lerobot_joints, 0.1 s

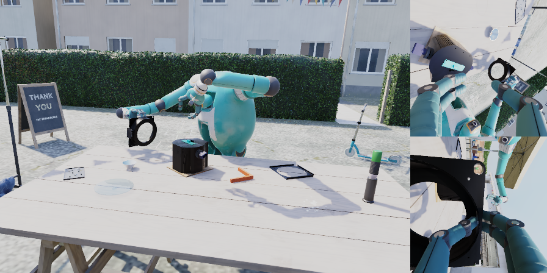R joints 46 41 -24 58 141 -94 -98, 481 -160 234, -22 98 2, -11 -4 99, 0, tips 0 -9 143, 12 8 145, -12 7 145. L joints 66 89 -48 100 -48 73 -25, 437 267 337, 7 -65 -76, 61 -57 55, 44, tips 0 31 145, 12 -30 147, -12 -30 147. Torso joints 487. Base. Camera 1176 1453 587, -57 -78 -26, -81 58 3
{"right_j1.pos": 46.5, "right_j2.pos": 40.9, "right_j3.pos": -24.2, "right_j4.pos": 58.4, "right_j5.pos": 140.8, "right_j6.pos": -94.2, "right_j7.pos": -97.8, "right_grip.pos": 0, "right_thumb_x.pos": 0.0, "right_thumb_y.pos": -8.7, "right_thumb_z.pos": 142.6, "right_index_x.pos": 11.5, "right_index_y.pos": 8.3, "right_index_z.pos": 145.2, "right_middle_x.pos": -11.5, "right_middle_y.pos": 6.9, "right_middle_z.pos": 145.1, "left_j1.pos": 66.3, "left_j2.pos": 89.2, "left_j3.pos": -47.8, "left_j4.pos": 100.1, "left_j5.pos": -47.6, "left_j6.pos": 73.4, "left_j7.pos": -25.3, "left_grip.pos": 35, "left_thumb_x.pos": 0.0, "left_thumb_y.pos": 31.3, "left_thumb_z.pos": 145.2, "left_index_x.pos": 11.5, "left_index_y.pos": -29.7, "left_index_z.pos": 146.7, "left_middle_x.pos": -11.5, "left_middle_y.pos": -29.8, "left_middle_z.pos": 146.7, "t1.pos": 486.6, "forward.pos": 0.0, "left.pos": 0.0, "turn_left.pos": 0.0}

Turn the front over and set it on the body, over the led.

{"right_j1.pos": 47.9, "right_j2.pos": 39.0, "right_j3.pos": -25.1, "right_j4.pos": 49.4, "right_j5.pos": 138.9, "right_j6.pos": -100.2, "right_j7.pos": -102.8, "right_grip.pos": 0, "right_thumb_x.pos": 0.0, "right_thumb_y.pos": 8.4, "right_thumb_z.pos": 133.7, "right_index_x.pos": 11.5, "right_index_y.pos": -6.5, "right_index_z.pos": 137.3, "right_middle_x.pos": -11.5, "right_middle_y.pos": -2.4, "right_middle_z.pos": 140.9, "left_j1.pos": 70.8, "left_j2.pos": 91.4, "left_j3.pos": -50.8, "left_j4.pos": 102.0, "left_j5.pos": -57.4, "left_j6.pos": 81.3, "left_j7.pos": -16.7, "left_grip.pos": 35, "left_thumb_x.pos": 0.0, "left_thumb_y.pos": 31.9, "left_thumb_z.pos": 145.3, "left_index_x.pos": 11.5, "left_index_y.pos": -29.9, "left_index_z.pos": 146.1, "left_middle_x.pos": -11.5, "left_middle_y.pos": -30.1, "left_middle_z.pos": 146.7, "t1.pos": 486.8, "forward.pos": 0.0, "left.pos": 0.0, "turn_left.pos": 0.0}
